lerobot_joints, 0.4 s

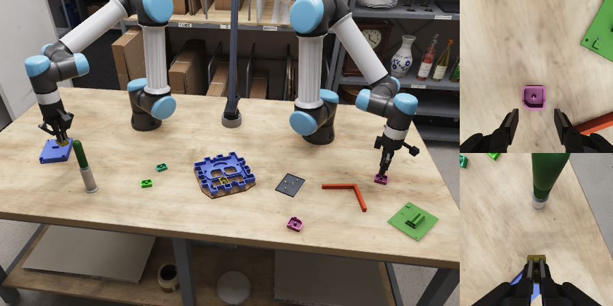R joints -38 -5 118 113 90 -98, 481 -578 196, 1 -1 -100, 87 -49 2, 7. L joints -59 -6 140 134 90 15, 352 637 76, 0 -1 -100, 96 -28 0, 54. Camera 1449 198 917, -79 -11 -60, -14 99 0
{"right_j1.pos": -37.8, "right_j2.pos": -4.9, "right_j3.pos": 117.6, "right_j4.pos": 113.3, "right_j5.pos": 90.2, "right_j6.pos": -98.5, "right_grip.pos": 9, "left_j1.pos": -58.8, "left_j2.pos": -6.5, "left_j3.pos": 139.9, "left_j4.pos": 133.6, "left_j5.pos": 90.0, "left_j6.pos": 15.2, "left_grip.pos": 64}

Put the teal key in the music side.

{"right_j1.pos": -31.1, "right_j2.pos": -15.3, "right_j3.pos": 120.7, "right_j4.pos": 105.1, "right_j5.pos": 90.3, "right_j6.pos": -111.2, "right_grip.pos": 0, "left_j1.pos": -58.7, "left_j2.pos": -6.5, "left_j3.pos": 139.9, "left_j4.pos": 133.5, "left_j5.pos": 90.0, "left_j6.pos": 15.2, "left_grip.pos": 64}
